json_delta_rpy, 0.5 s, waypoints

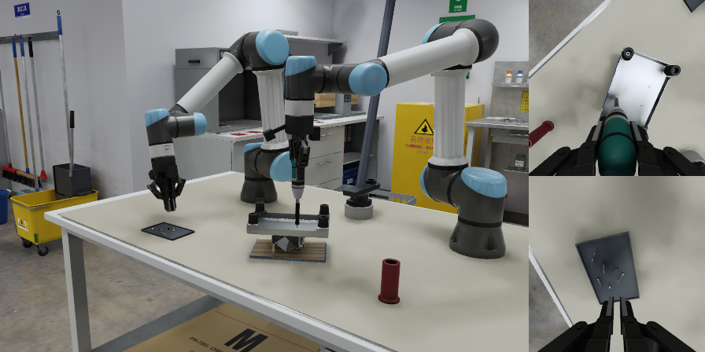R 543 -374 94, 4 22 -97, -99 16 0, 8. L 447 56 245, 0 -1 -100, -63 -78 1, 35. Camera 1437 778 503, -74 -63 -22, -65 76 0

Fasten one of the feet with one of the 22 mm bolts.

{"right": {"position": {"x": 21.7, "y": -18.1, "z": -50.8}, "rotation": {"roll": -12.6, "pitch": 2.0, "yaw": 0.6}, "grip": 0.11}, "left": {"position": {"x": -0.1, "y": 0.1, "z": 0.9}, "grip": 0.30}}
